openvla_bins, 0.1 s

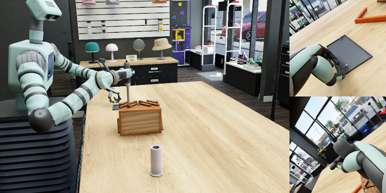R -78 -132 1342, 10 -32 94, 100 3 -9, 0, tips 11 48 97, 18 24 96, 5 36 64. L -192 45 1812, 4 100 -7, -100 4 -3, 0, tips 14 -30 91, 15 -49 92, 6 -37 63. Base. Camera 543, -3 -96 -27

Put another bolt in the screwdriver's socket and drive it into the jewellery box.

128 129 128 128 128 128 0 128 128 128 128 128 128 128 128 128 128 128 128 128 128 128 0 128 128 128 128 128 128 128 128 128 128 128 128
